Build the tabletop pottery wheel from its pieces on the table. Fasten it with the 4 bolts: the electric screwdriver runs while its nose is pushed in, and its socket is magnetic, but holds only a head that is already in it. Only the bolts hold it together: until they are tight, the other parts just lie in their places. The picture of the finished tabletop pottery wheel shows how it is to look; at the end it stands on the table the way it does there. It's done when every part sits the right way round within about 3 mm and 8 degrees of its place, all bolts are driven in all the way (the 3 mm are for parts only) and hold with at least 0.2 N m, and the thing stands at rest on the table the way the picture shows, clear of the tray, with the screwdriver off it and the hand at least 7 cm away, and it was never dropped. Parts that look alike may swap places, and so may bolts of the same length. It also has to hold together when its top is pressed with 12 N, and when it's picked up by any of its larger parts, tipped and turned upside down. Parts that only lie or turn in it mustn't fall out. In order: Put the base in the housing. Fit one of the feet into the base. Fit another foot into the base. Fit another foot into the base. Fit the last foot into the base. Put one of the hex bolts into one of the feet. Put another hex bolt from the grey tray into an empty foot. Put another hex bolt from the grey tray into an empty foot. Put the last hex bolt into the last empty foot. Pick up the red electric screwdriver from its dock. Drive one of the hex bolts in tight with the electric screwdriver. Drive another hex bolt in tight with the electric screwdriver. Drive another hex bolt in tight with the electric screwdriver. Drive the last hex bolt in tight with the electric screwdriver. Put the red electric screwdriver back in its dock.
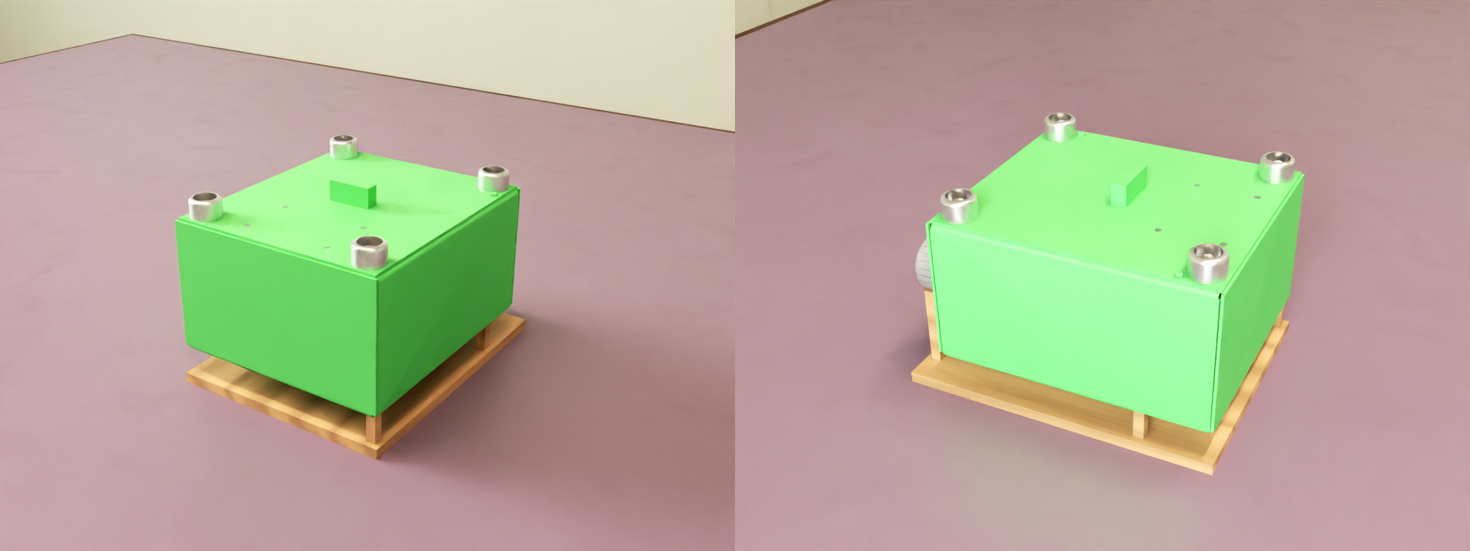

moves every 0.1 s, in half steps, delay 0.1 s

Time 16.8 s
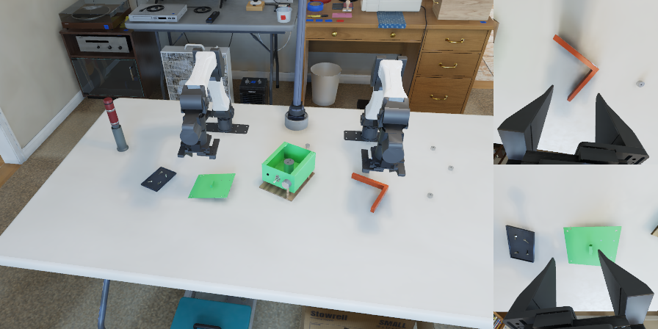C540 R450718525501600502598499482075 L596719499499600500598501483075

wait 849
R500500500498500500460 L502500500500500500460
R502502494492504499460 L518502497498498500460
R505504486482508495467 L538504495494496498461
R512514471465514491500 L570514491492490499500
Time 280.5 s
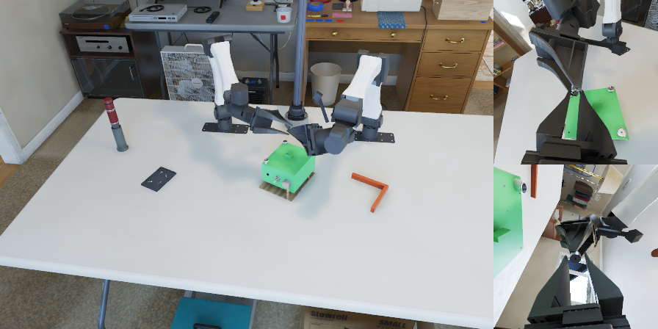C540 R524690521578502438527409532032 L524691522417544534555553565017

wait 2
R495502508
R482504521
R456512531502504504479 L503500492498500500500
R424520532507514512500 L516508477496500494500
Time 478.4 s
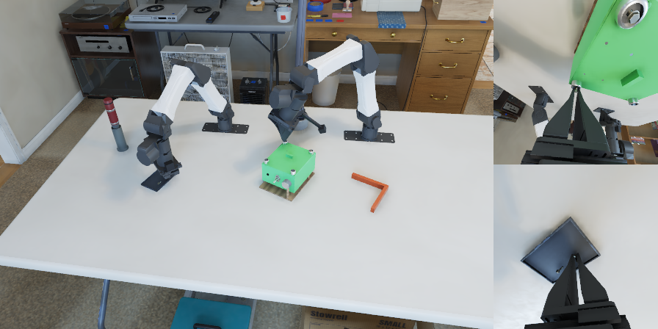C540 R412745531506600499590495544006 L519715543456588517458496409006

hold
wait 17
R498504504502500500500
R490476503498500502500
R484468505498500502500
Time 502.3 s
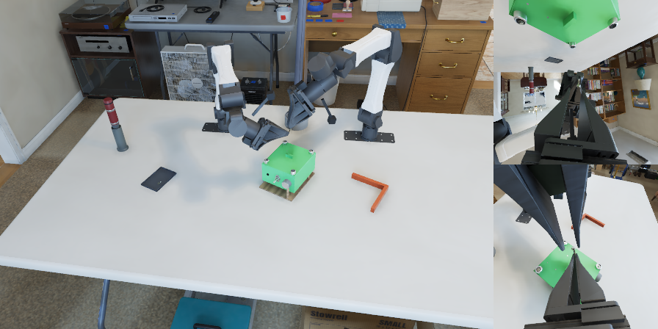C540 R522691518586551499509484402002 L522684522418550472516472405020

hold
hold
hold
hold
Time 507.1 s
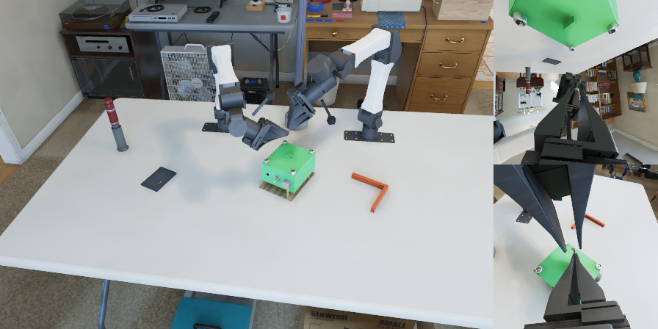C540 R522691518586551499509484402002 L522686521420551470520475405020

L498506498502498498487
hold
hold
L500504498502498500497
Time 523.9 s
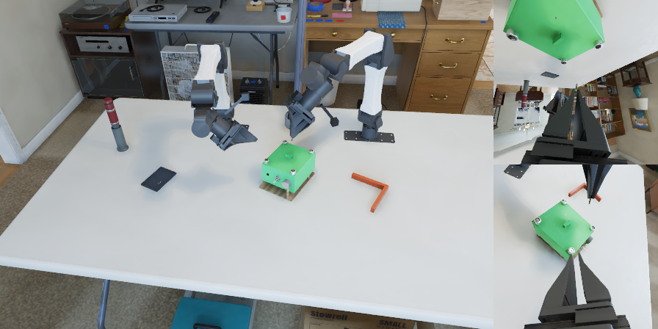C540 R493696517573567486515464408011 L524693512432569475515480403006

R374556505475486542500 L504584444525506464500
R370556504479484544500 L503570460520504472500
R366556502481484544500 L502558474516502479500
R368556504485482543500 L501546486511502485500
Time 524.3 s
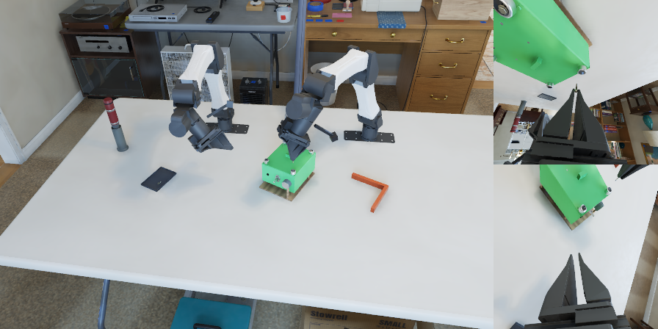C540 R473705517557580478532455417011 L524707502448585487509490401006

R368556510489480543500 L501534492
R369558512493478543500 L502522494504500494500
R366558510495478542500 L502512496
R364560506499476542500
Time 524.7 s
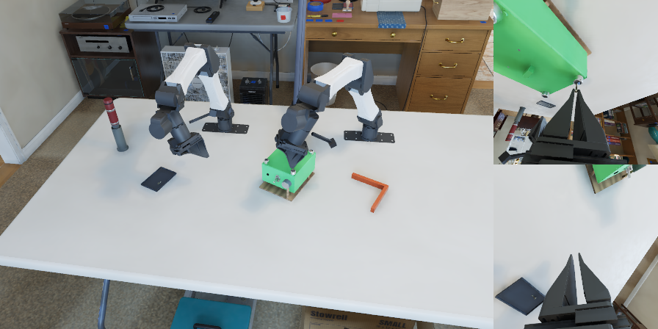C540 R451714519538590477552459425011 L523712501453588492507494400006

R362558504503476542500 L502508498
R364558504507474540500
R368556508511474535500
R374558511515474533500 L502510498
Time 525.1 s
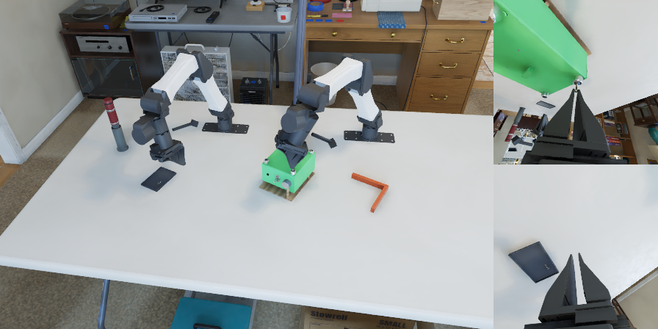C540 R427725520516597483572477435011 L523713501453588492507494400006

R391564512516476525500
R417570510517480517500 L502510496
R442568506517486507500
R466558505514494501500 L500510498
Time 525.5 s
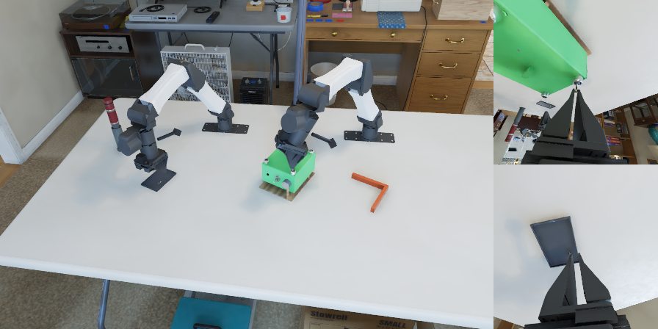C540 R411733522505600493582491443011 L523713501453588492507495400006

R482542501510498497500
R490524501 L502508498
hold
hold
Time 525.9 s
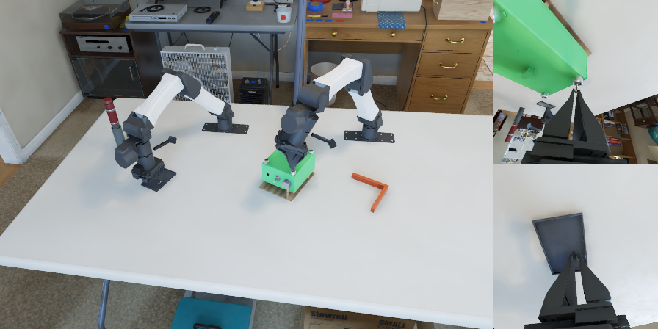C540 R408741523506600499583495445011 L523713501453588492507495400006

hold
hold
R494508502
hold
hold
hold
hold
hold
hold
hold
hold
hold
L502508498
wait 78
R496506502502498500500 L502506498
R500500498498492502500 L500502498500498498500
R504498494496488502500 L498496498
R502504496496486502500 L500494498498498500500
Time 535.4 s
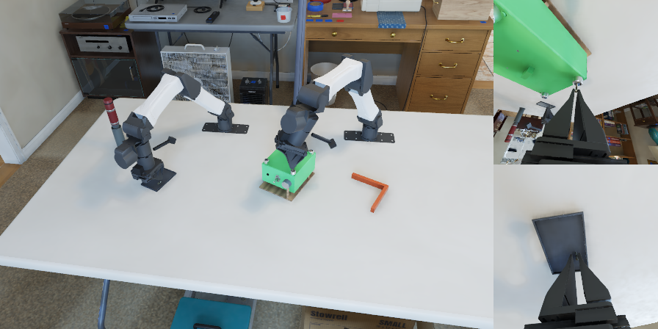C540 R408741522506600499584495446011 L523713501453588492507495400006

R504510498496484500500 L500498498498498500500
R504522502500488498500 L500510498502498498500
R504530504502492498500 L500522498504498496500
R504528502504496498500 L498524500504500496500
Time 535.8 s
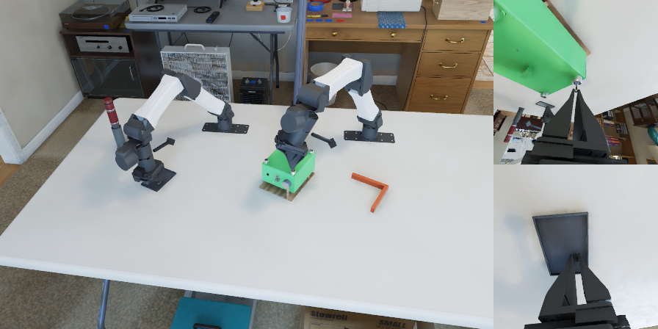C540 R408743522506600498587494452011 L523713500454588491508494400006

R506528502504498498490 L500524500504500496500
hold
L498516500
hold
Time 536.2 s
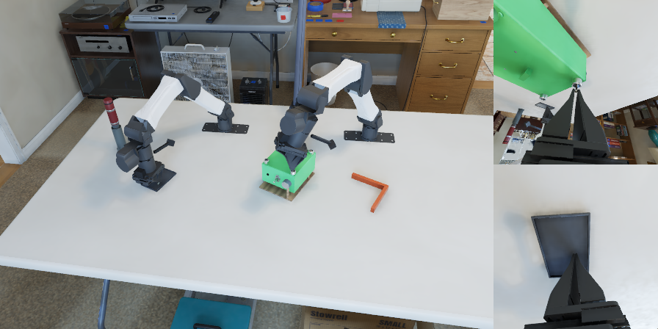C540 R408744522505600498588495453001 L523714500454589492507495400006

L500516500
hold
hold
hold
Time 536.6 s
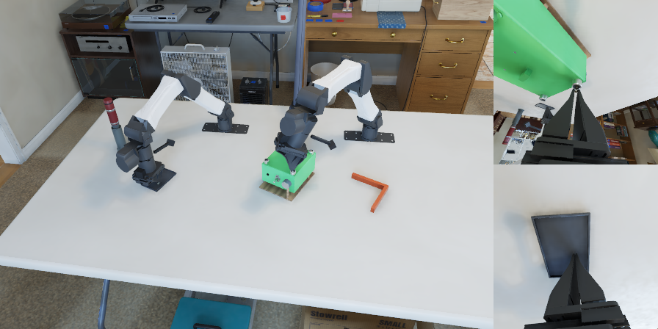C540 R407744522505600498588495453002 L523715501455589492507495400006

hold
hold
hold
hold
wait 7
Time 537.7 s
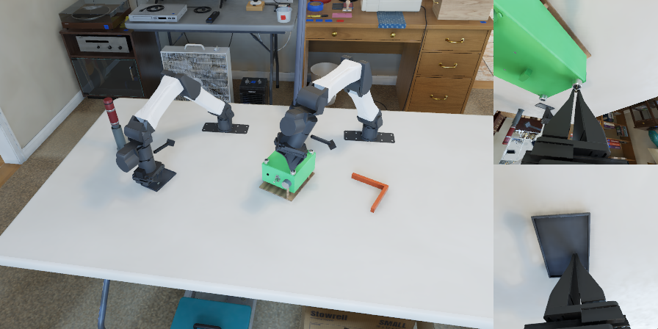C540 R407744522505600498588495453002 L523715501455589492507495400006

hold
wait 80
R506518502 L500510498
R504494500500494498500 L498496498500500500500
R502468498496486502500 L498480500498500502500
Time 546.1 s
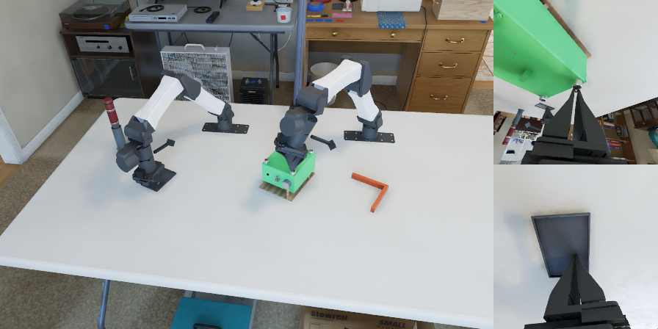C540 R408744522505600498588495453002 L523715501455589493507496400006

R502466498496476502500 L498478498496498504500
R500470496494466502500 L498484500
R496476494492460505500 L500500498500500500500
R493478492490456505500 L500516500502500498500
